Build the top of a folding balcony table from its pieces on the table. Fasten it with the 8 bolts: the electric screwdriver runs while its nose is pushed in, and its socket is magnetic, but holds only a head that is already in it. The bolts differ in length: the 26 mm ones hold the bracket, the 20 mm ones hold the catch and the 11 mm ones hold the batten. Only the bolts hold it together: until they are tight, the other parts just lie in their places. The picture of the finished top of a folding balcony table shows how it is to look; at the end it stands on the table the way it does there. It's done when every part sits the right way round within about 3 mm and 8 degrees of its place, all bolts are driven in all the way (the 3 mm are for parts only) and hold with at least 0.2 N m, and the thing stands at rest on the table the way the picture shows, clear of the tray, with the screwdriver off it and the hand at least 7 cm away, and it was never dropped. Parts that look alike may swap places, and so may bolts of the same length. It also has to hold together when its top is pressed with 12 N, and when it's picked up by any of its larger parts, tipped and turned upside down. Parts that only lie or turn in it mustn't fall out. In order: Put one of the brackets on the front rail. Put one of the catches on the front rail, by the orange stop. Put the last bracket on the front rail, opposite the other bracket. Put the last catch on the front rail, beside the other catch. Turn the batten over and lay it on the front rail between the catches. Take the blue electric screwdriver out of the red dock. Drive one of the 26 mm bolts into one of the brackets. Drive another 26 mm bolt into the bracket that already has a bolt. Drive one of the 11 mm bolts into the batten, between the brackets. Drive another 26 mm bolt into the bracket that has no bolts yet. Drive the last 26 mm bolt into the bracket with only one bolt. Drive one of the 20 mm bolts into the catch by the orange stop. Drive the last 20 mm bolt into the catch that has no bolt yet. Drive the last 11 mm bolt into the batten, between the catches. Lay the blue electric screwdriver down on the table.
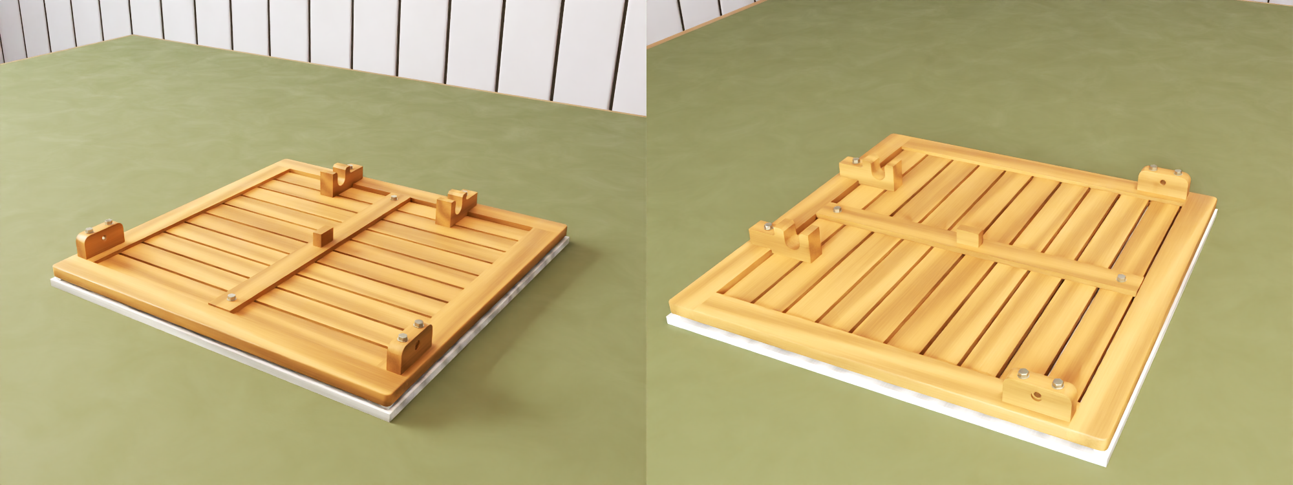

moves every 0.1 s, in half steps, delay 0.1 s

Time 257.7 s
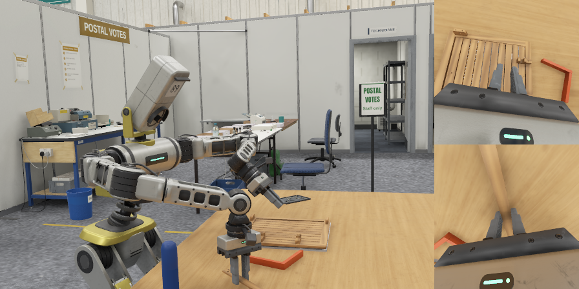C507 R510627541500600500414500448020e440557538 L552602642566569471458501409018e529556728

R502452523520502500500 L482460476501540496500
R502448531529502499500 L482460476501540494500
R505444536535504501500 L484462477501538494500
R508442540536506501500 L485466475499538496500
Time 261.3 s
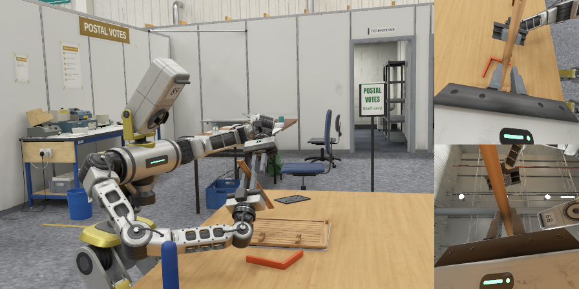C507 R523566602519434572411520541020e441600553 L530568617481567428411519541018e529547726

hold
hold
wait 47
L501504496
L499506494
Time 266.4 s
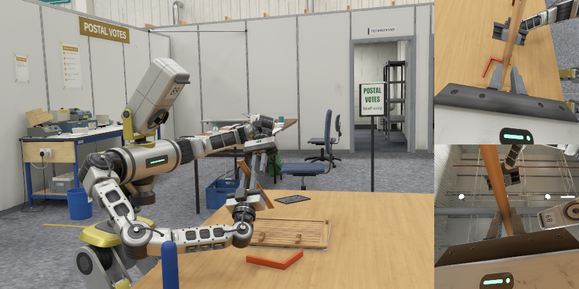C507 R523566602519434573411520541020e441600553 L530569617481567428411519541018e529547726

L498510489
L495514485498500500500
L496516479
L496518477
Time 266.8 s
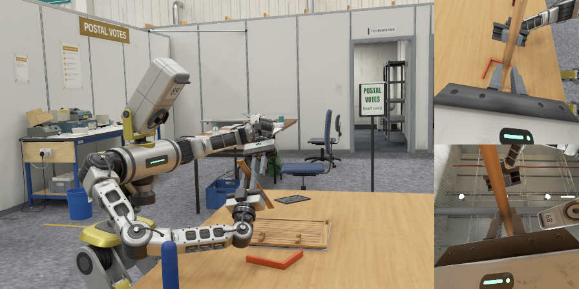C507 R523566602519434573411520541020e441600553 L530571615481566428411520541018e530548725

L496518479500500502500
L497516483
L497514485
L498512487
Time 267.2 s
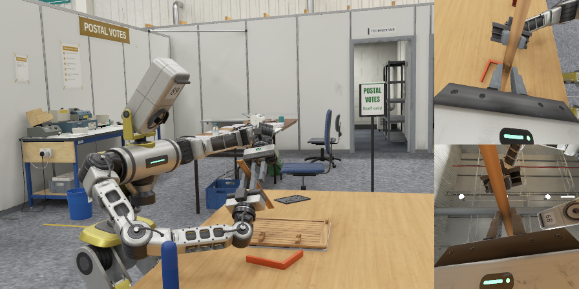C507 R523566602519434573411520541020e441600553 L529574610480566428411519541018e531549721

L499510494
L498506498
hold
hold
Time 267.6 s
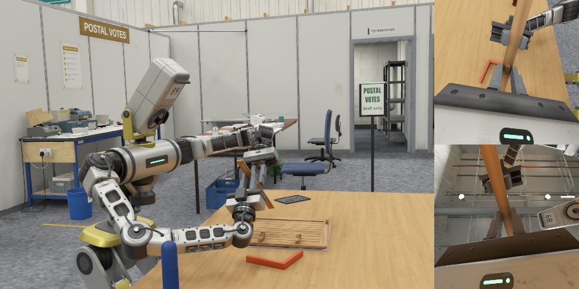C507 R523566602519434573411520541020e441600553 L528576609480566427411519541018e532549720

L500500500500500500481
hold
hold
hold
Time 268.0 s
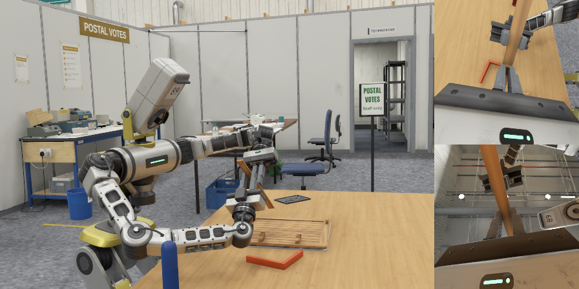C507 R523566602519434573411520541020e441600553 L528576609480566427411519541007e532549720

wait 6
R500500500500500500516
hold
hold
hold
hold
R499504496
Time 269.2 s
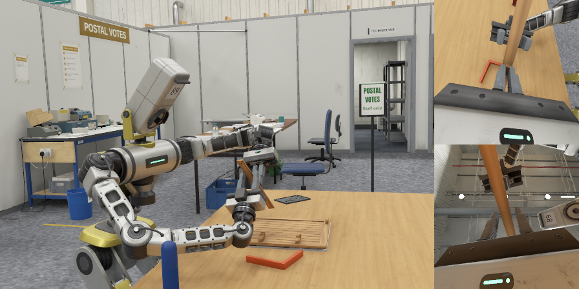C507 R523566602519434573411520541036e441600553 L529576609480566427411519541007e532549720

R497508493
R497514485
R494520476
R492524470
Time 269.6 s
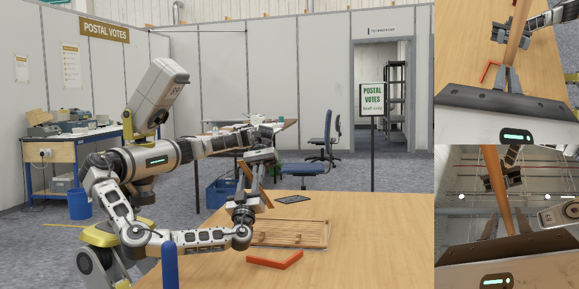C507 R522568600519434573411520541036e440601553 L529576609480566427411519541007e532549720

R492526470
R492520478
R494512487
hold
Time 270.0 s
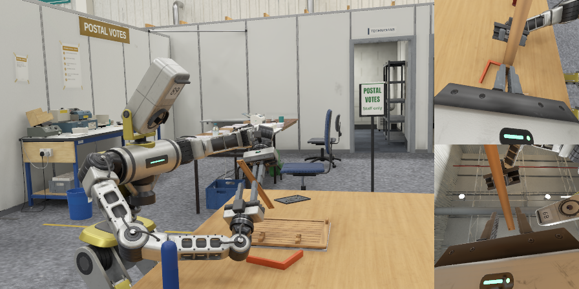C507 R520572594519434573411520541036e439601553 L529576609480566427411519541007e532549720

R500502498
hold
hold
hold
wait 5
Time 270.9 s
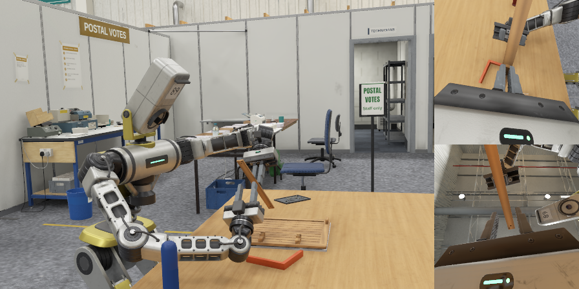C507 R520573594519434573411520541036e438601553 L528576609480566427411519541007e532549720

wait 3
R498500500
R495502495498500502500 L500496500
R489506486493500503500 L500492500
R479512473483500503500 L500484500
R469518461475500505500 L500480502
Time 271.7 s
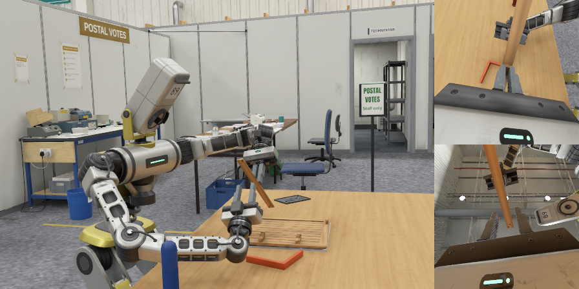C507 R519574592519437575411520540036e437601551 L529575609480566427411519541007e532549720

R459526447468500508500 L501480504502500498500
R451534437466500510500 L506486511506498499500
R448542433464500509500e448456453 L517506526515496499500
R448546435462500509500 L528528542521494496500
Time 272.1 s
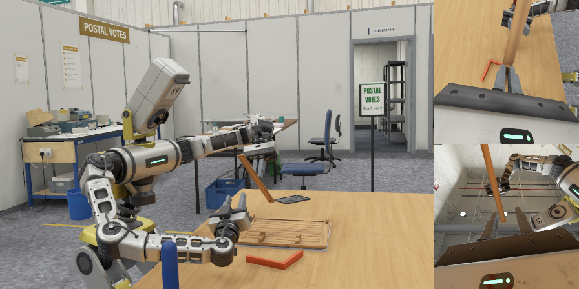C507 R509580580523457587410524535036e427595542 L529572611482568429411518541007e531547720

R449544435462500509500 L536548554527494495500
R450546433461500511500 L539560563532492494500
R446550430461498511500 L542568565536492493500
R442554430462498509500 L542570567536492493500
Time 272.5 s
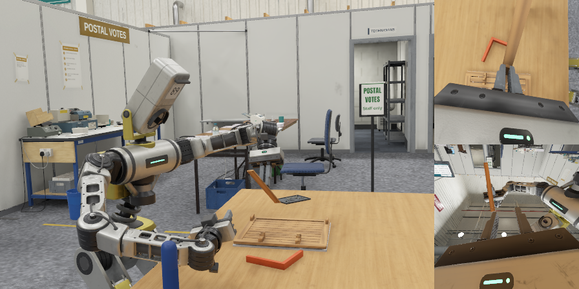C507 R498590566525485596408526529036e418587535 L537582623488582444409513540007e530547723

R449550435466500508500 L544572566536492495500e499498504
R457542447472500507500 L545574564536490495500
R472528466481500504500 L543576563536490495500
R483518482489500504500 L538578565536490495500
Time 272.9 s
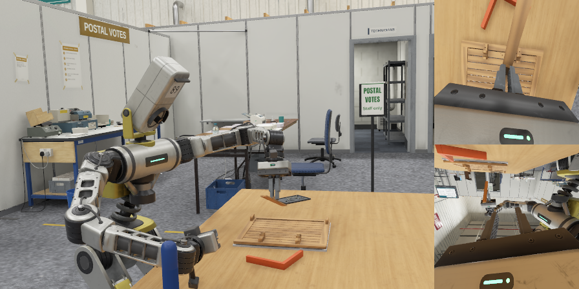C507 R488600553525510596406527522036e411581532 L548600638495595470407506536007e530548724

R493508495 L536572564535490497500
L533570561533490496500
R500500500500498500500 L529568550527492497500
L521564537521494498500
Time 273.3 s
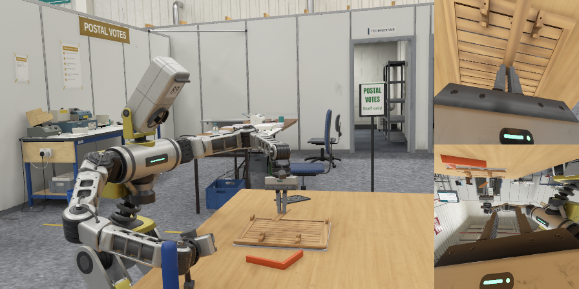C507 R487601552525512596406526521036e410580531 L554613650498600491405501530007e531550723

L512552521515496499500e505506485
Re498498498 L506538509509498498500
R500500500 L503522505
L502514502
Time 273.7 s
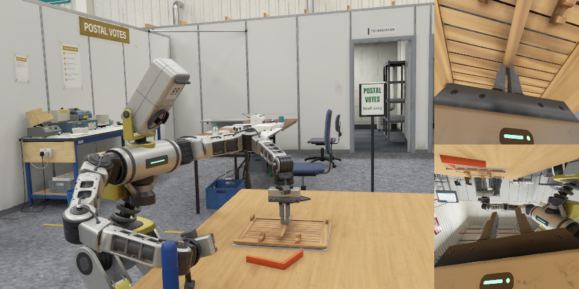C507 R487601552525512596406526521036e410581531 L557623654500600500404500528007e532552720

hold
hold
hold
hold
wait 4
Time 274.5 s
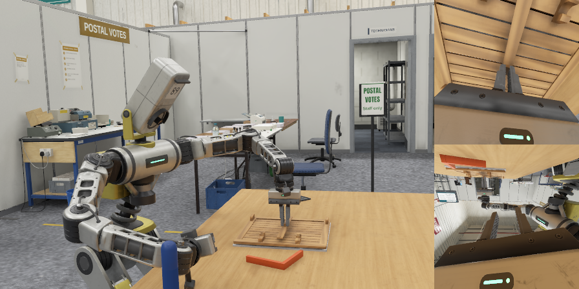C507 R487601552525512596406527521036e410580531 L557625654500600500404500528007e532552720

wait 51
L500502500
L500502500498500500500
L498504500
L498504500496500501500
L498506498
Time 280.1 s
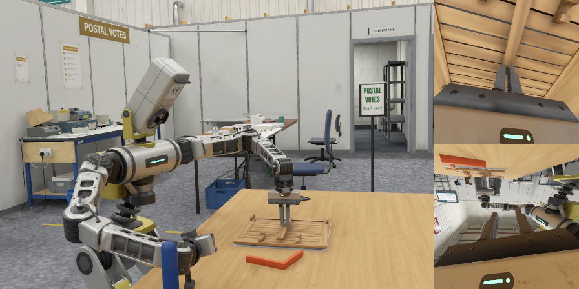C507 R487601552525512596406527521036e410580531 L557625654500600498404500528007e532553720

L500506498
L500506500
L500506502
hold
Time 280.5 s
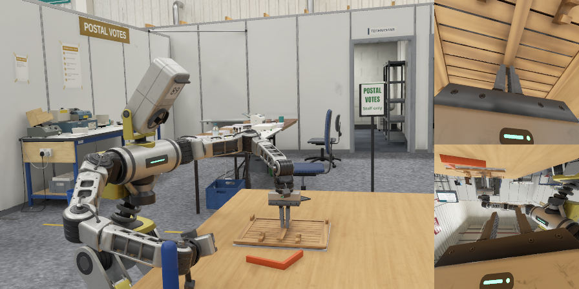C507 R487601552525512596406527521036e410580531 L557626654499600498404500528007e532553720

L500504502
L500504500
L500506500
L502506500500500500500
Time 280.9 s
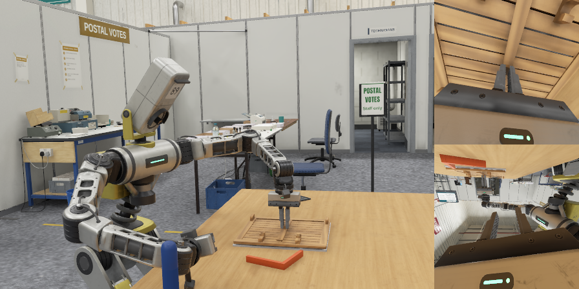C507 R487601552525512596406527521036e410580531 L556627654500600498404500528007e532553720

L502506500
L502506500502500500500
R502500500 L502508500
L502508500502500498500
hold
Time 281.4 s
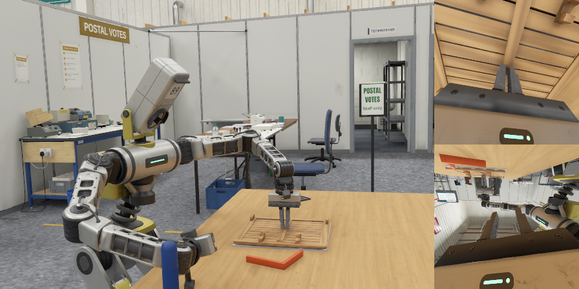C507 R487601552525512596406527521036e410580531 L557627654499600499404499528007e532554720

hold
L502504500
hold
hold
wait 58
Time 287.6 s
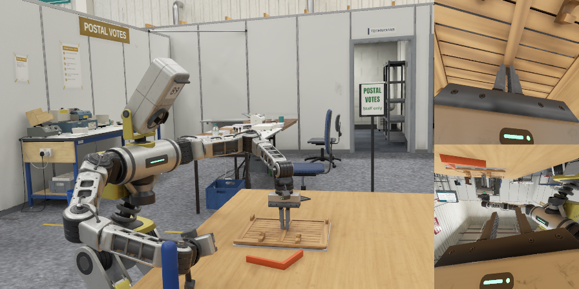C507 R487601552525512596406527521036e410580531 L556628654499600499404500528007e532554719

hold
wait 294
L502502500500500500525
hold
hold
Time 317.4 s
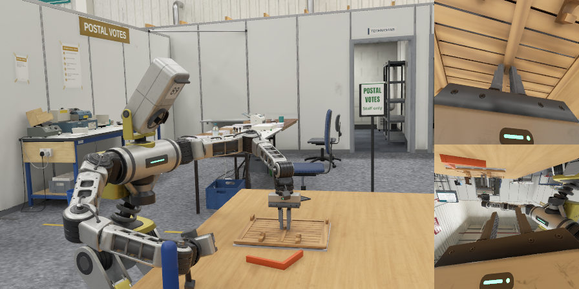C507 R487601552525512596406526521036e410580531 L557628654499600499404500528032e533554719

hold
R500500498498500500500 L500498500
R501498496496502501500 L500494500
R500496490491502504520 L500486500
R498496479484504509500 L498476500
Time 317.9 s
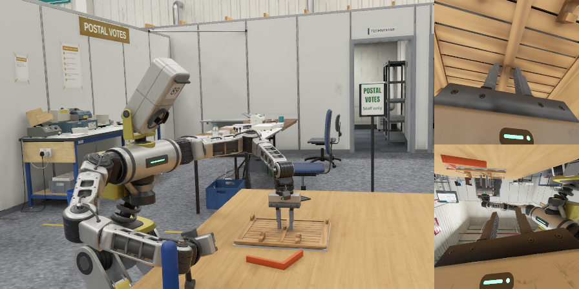C507 R487601551525513596406527521036e410580531 L557628654500600499404500528032e532553719

R498496469477506512500 L498466498
R497494463471508515500 L497456495
R496492458466508516500 L492452490
R496490458464508515500 L483452482
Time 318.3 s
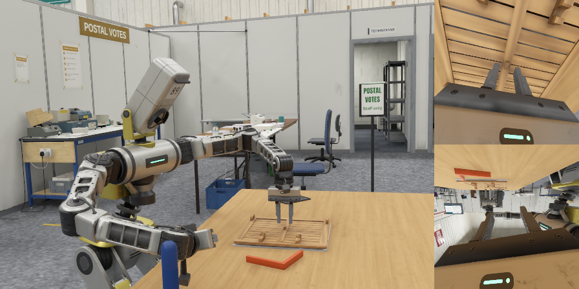C507 R487600546527530592405522521056e409575530 L556621653500600499404500528032e532551720

R496490456466508518500 L476454477
R498492457466508518500 L474458475
R496492456464508517500 L476468475
R495492454464508515500 L481482482
